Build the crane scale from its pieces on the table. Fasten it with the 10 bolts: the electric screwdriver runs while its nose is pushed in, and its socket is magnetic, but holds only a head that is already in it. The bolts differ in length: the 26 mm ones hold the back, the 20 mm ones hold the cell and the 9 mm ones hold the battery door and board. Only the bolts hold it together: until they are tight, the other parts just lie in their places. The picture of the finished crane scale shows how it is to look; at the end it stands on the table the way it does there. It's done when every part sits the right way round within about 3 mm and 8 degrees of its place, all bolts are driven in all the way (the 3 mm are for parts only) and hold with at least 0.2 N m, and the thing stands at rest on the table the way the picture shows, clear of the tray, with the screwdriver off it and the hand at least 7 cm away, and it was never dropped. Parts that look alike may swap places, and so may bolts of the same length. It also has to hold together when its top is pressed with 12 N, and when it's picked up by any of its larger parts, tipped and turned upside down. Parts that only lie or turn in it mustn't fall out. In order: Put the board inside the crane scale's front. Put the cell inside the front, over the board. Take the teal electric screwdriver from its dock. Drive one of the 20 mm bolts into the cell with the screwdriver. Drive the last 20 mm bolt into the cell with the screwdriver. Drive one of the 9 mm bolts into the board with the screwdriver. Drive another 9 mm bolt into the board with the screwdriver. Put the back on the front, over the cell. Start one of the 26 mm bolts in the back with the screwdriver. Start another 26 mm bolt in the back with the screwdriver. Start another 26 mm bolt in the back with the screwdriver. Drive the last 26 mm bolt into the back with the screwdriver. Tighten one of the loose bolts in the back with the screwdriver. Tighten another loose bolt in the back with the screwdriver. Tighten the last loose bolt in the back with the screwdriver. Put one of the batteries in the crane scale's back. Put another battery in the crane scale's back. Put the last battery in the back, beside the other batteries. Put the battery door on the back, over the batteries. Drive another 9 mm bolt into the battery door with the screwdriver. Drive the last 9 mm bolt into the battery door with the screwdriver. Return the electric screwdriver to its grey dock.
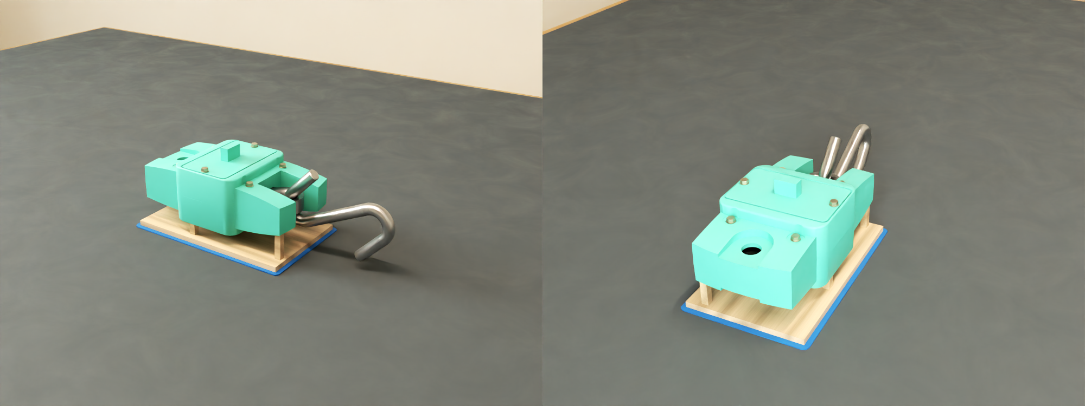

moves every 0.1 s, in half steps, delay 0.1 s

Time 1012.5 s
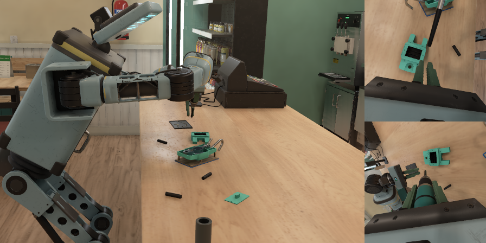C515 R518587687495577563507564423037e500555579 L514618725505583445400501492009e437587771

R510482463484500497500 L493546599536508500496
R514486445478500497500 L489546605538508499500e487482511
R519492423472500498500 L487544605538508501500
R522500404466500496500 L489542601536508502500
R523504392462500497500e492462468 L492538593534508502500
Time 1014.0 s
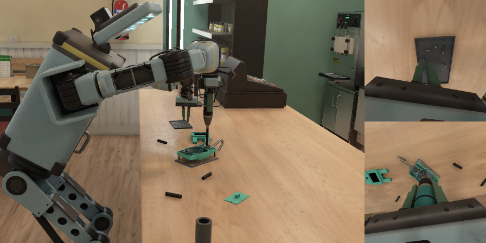C515 R529591638500600501510501400037e497539567 L510637772500600500400500506012e433582774

R500504500
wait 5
R500498500
hold
hold
hold
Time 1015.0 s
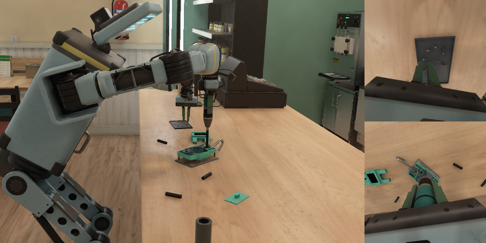C515 R529592638500600501510501400037e497540567 L510637772500600500400500506012e433582774

hold
hold
hold
hold
hold
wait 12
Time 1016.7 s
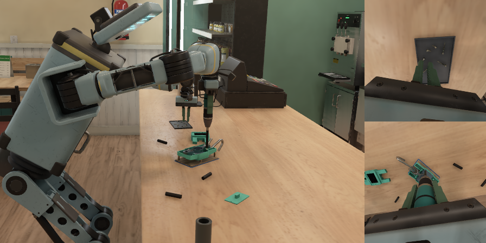C515 R529592638500600501510501400037e497540567 L510637772500600500400500506012e433582774

hold
hold
hold
hold
hold
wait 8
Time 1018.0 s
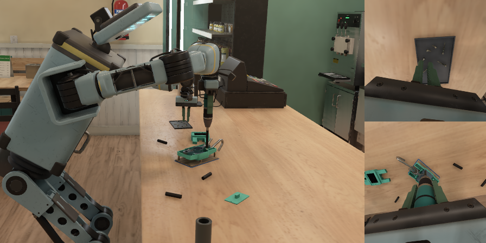C515 R529592638500600501510501400037e497540567 L510637772500600500400500506012e433582774

hold
hold
hold
hold
hold
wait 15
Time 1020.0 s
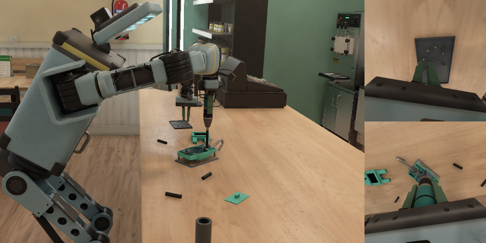C515 R529592638500600501510501400037e497540567 L510637772500600500400500506012e433582774

hold
hold
hold
hold
hold
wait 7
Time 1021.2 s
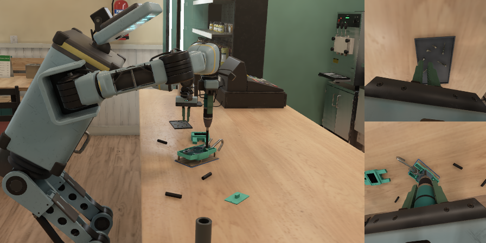C515 R529592638500600501510501400037e497540567 L510637772500600500400500506012e433582774

hold
hold
hold
hold
hold
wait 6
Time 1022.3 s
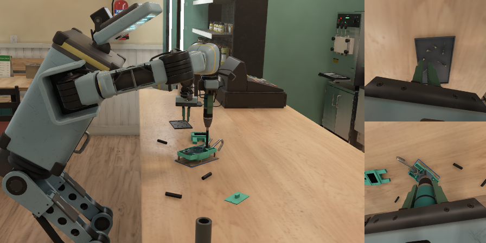C515 R529592638500600501510501400037e497540567 L510637772500600500400500506012e433582774

hold
hold
hold
hold
hold
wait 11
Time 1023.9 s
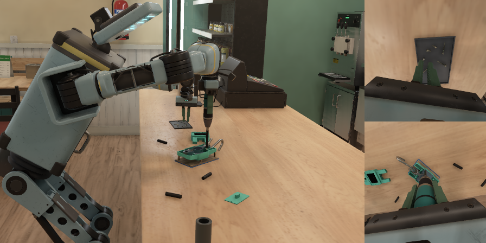C515 R529592638500600501510501400037e497540567 L510637772500600500400500506012e433582774

hold
hold
hold
hold
hold
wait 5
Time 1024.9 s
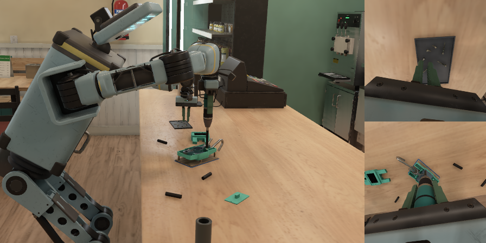C515 R529592638500600501510501400037e497540567 L510637772500600500400500506012e433582774

hold
hold
hold
hold
hold
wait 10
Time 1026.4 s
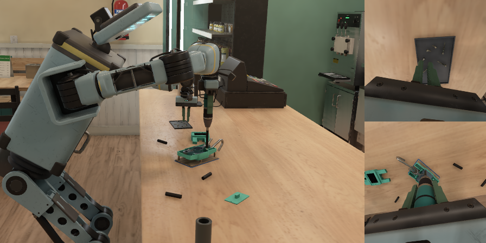C515 R529592638500600501510501400037e497540567 L510637772500600500400500506012e433582774

hold
hold
hold
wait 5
R500498500
R500502500
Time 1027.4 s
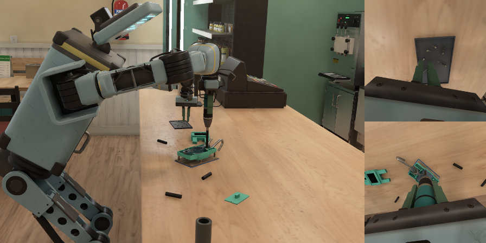C515 R529592638500600501510501400037e497540567 L510637772500600500400500506012e433582774

R500506498
R500512498
R502514498
R502512498
R500506500
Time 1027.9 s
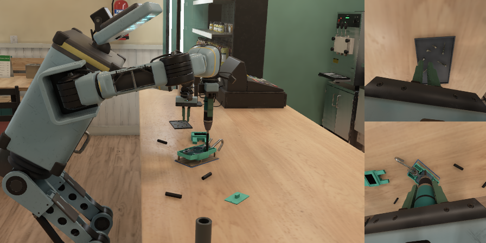C515 R530595637500600501510501400037e498541567 L510637772500600500400500506012e433582774

R498504502
hold
R500504502500500500500
hold
hold
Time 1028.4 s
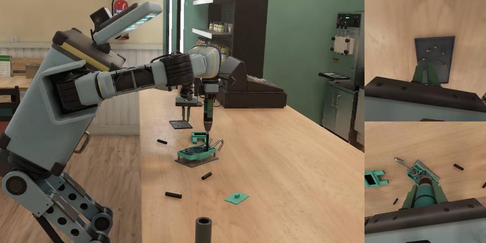C515 R530596637501600500510500400037e498542567 L510637772500600500400500506012e433582774

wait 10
R500500500
R498494502
R498494502
hold
hold
R500500500
R500502500
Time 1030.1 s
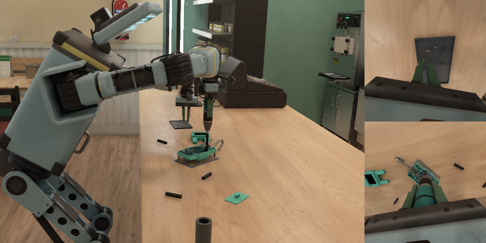C515 R529595638500600500510500400037e498541567 L510637772500600500400500506012e433582774

R500504500
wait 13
R500498500
R500494500
R500492500
R500492500
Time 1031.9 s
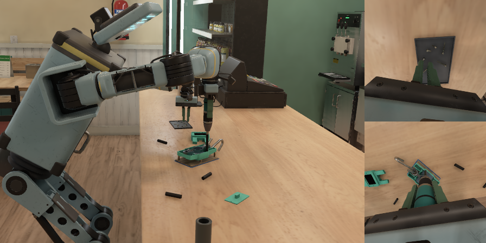C515 R529596638500600500510500400037e498542567 L510637772500600500400500506012e433582774

hold
R500500500
R500502500
R500502500
R500500500
